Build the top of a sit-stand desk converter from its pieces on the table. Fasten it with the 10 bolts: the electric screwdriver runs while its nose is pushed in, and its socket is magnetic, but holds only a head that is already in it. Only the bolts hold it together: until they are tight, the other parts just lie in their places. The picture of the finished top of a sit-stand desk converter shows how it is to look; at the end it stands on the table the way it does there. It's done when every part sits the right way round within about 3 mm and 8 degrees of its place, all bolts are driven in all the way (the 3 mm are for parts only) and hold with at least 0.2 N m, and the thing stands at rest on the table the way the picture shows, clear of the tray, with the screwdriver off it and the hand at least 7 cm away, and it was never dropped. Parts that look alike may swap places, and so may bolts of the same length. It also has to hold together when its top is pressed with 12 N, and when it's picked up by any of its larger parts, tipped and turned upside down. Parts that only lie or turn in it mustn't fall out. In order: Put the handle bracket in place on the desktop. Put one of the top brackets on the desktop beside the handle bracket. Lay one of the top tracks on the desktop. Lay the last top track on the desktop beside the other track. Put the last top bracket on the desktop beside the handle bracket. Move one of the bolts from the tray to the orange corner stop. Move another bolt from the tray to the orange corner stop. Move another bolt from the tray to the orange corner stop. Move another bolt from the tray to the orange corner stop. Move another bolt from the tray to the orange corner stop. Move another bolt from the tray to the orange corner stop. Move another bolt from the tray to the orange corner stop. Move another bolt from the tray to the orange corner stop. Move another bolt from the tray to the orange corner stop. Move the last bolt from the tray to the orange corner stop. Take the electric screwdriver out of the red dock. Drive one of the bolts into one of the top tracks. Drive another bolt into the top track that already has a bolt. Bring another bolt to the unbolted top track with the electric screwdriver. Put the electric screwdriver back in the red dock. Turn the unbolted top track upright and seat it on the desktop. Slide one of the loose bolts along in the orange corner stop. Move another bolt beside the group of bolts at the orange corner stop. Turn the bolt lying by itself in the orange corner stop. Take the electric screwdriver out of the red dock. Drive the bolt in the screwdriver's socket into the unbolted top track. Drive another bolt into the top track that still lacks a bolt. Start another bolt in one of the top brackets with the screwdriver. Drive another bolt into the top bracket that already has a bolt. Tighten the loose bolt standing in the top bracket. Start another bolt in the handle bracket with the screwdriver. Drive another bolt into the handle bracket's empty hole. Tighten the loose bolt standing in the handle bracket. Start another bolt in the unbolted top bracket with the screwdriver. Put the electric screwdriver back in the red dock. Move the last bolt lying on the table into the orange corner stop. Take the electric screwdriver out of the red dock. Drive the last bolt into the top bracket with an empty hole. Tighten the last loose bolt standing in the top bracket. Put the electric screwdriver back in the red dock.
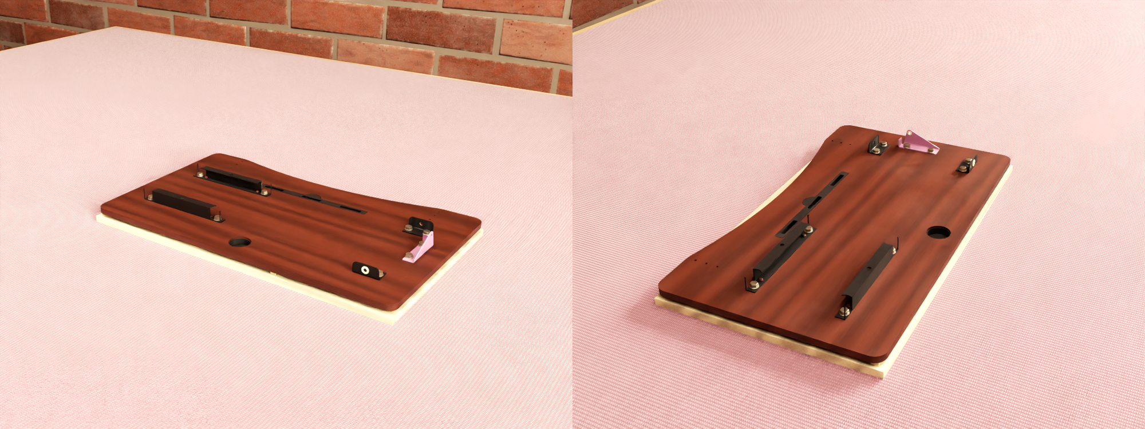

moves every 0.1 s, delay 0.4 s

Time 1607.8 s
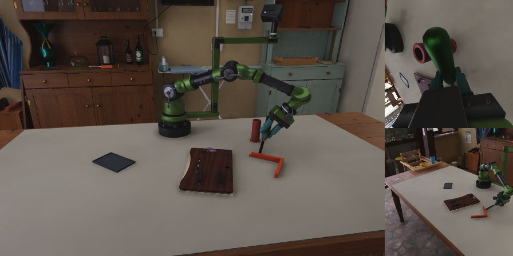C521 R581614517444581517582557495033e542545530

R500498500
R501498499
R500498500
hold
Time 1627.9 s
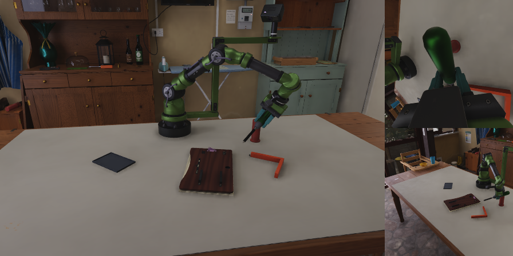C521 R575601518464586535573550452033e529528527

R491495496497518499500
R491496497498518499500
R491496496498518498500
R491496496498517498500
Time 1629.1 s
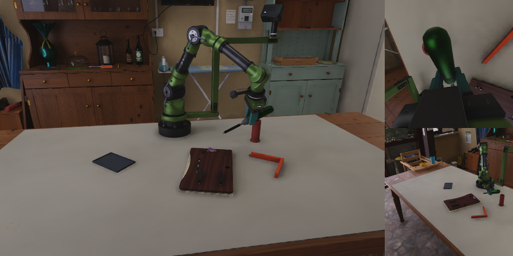C521 R563596513503592539514538409033e507509533

R491496495497517499500
R491496495497518498500
R491496495497518498500
R491495494497517499500
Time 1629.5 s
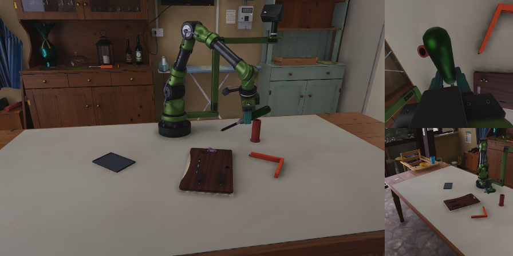C521 R559595511514593533489534407033e501505538

R491495494497517499500
R491496495496518499500
R491496495496518499500
R491496494496517499500
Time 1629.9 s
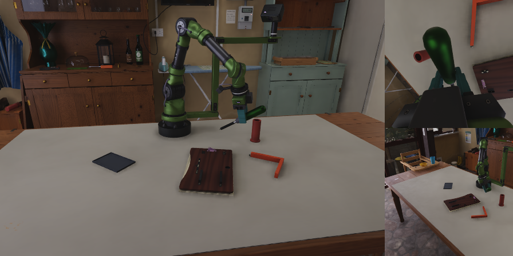C521 R555593509524594523464530412033e495501544

R491495494496517499500
R490495494496517498500
R489495494495517499500
R489494494495517499500
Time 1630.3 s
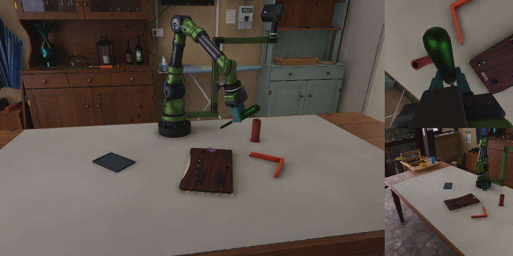C521 R551592507530595510442526423033e489499550

R490494494495517499500
R490495494495517500500
R491495494494517500500
R490494494494517500500
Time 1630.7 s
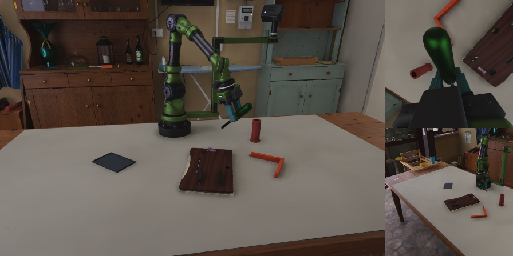C521 R546590504533594495424523439033e484497557

R489494494494517500500
R489495494494517500500
R488496495494518501500
R488495494493518501500
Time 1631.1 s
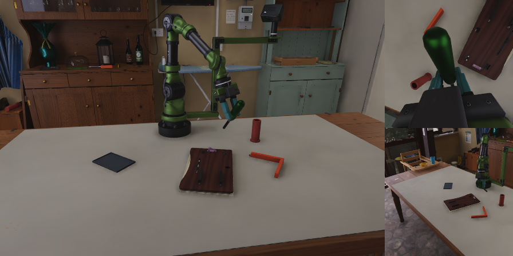C521 R543588502531593481412520456033e479497563

R489496494493517501500
R489496495493517502500
R488496495493517502500
R488496495492516502500
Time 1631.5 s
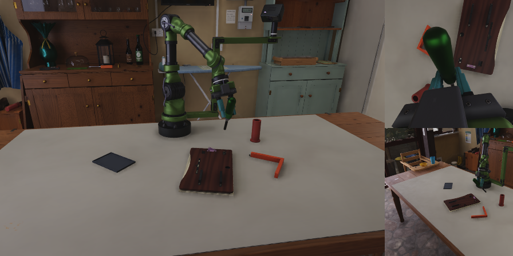C521 R537586499522590463403516482033e476497568

R488496495492516503500
R488496495493517504500
R488497496493517504500
R488497496492516504500
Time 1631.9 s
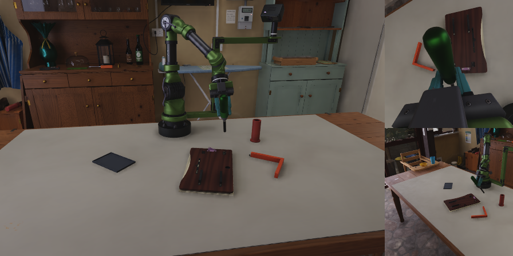C521 R532584497508586450401513505033e477497571

R488497496492515505500
R488498496493515505500
R488499496493516506500
R488499497493516507500
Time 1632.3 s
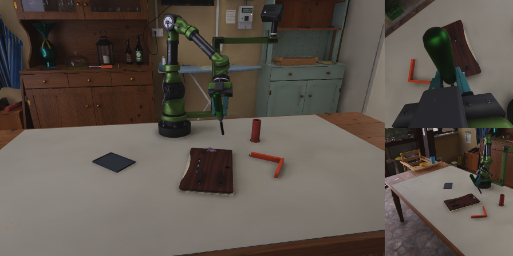C521 R527583495489580441405509529033e479497569

R488500497492515507500
R487501497493514507500
R487503497493514508500
R488504498494515509500e522508475
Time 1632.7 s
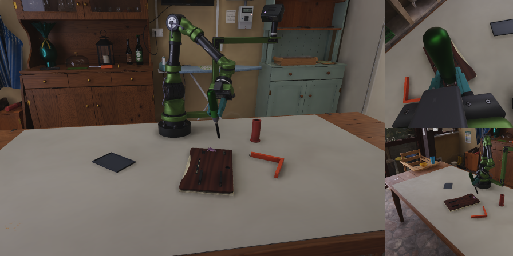C521 R521583493468571438414505550033e483497562

R489505499495513508500
R491506499495511507500
R493507499496509506500
R495508500498506504500
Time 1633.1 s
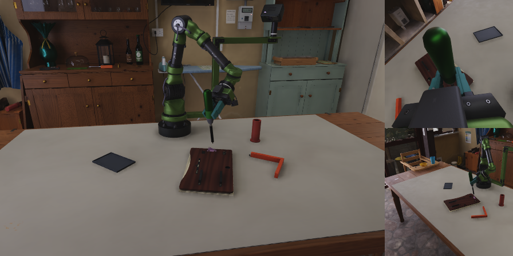C521 R516584492447560440426502568033e490499550

R497506500499503502500
hold
R500500500
hold
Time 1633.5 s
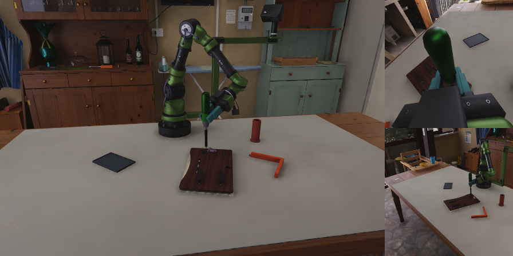C521 R512587491432550446438500578033e498503541

hold
hold
hold
hold
hold
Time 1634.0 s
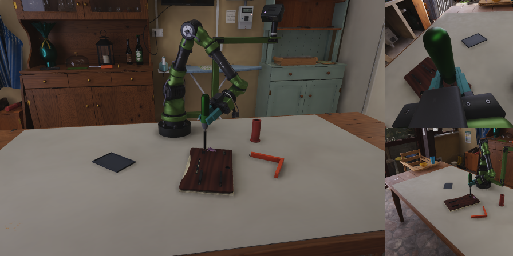C521 R511588491431549447439499579033e500504539

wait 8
R500500500
R499502499
R498504499
R498505499
